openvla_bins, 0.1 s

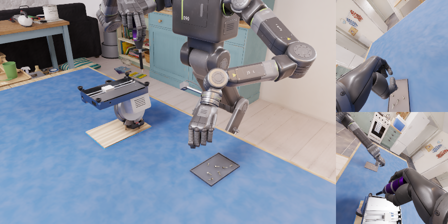R -108 -273 980, 7 91 41, 41 34 -84, 28, tips 17 27 124, 24 70 125, 7 70 125, -10 43 56, -22 42 51. L 92 112 877, -1 93 38, 44 -33 83, 0, tips 18 -35 105, 19 -58 107, 6 -43 74, -10 -40 65, -21 -40 59. Base. Camera 621, 0 -87 -49

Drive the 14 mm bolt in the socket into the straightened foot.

133 134 130 132 127 131 36 128 128 128 128 128 128 128 128 128 128 128 128 128 128 128 136 140 124 133 109 118 9 128 128 128 128 128 128 128 128 129 128 128 129 128 128 128 128 128 128
